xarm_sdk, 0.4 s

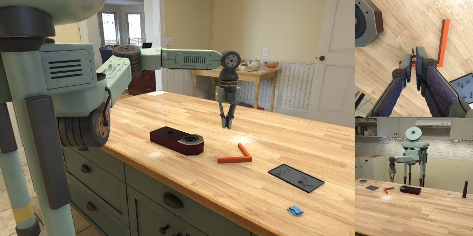R 783 -44 894, 1 0 -100, 73 -68 1, 6. Base. Camera -4 -515 1222, 69 65 -32, 68 -73 -1
arm.set_servo_cartesian([782.6, -43.9, 894.4, 179.6, -0.1, 47.1])
arm.set_gripper_position(42)
base.move(0.0, 0.0, 0.0)

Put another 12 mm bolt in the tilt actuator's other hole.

arm.set_servo_cartesian([776.1, 44.5, 871.0, 180.0, -0.1, 69.2])
arm.set_gripper_position(0)
base.move(0.0, 0.1, 0.0)
